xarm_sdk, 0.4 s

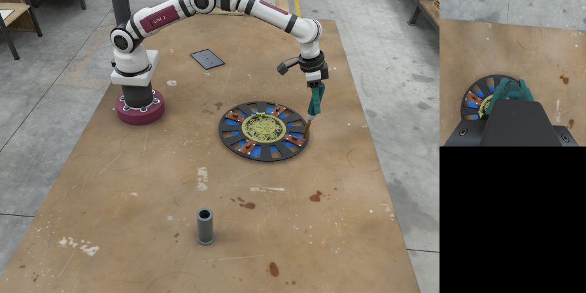R 593 -112 914, 28 0 -96, -1 -100 -1, 28. Camera 385 -996 1563, -7 72 -69, 100 10 0
arm.set_servo_cartesian([593.1, -111.7, 913.7, -179.5, -16.2, -0.9])
arm.set_gripper_position(296)

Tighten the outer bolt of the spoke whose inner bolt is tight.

arm.set_servo_cartesian([585.8, -109.8, 913.6, -180.3, -18.9, -0.7])
arm.set_gripper_position(0)
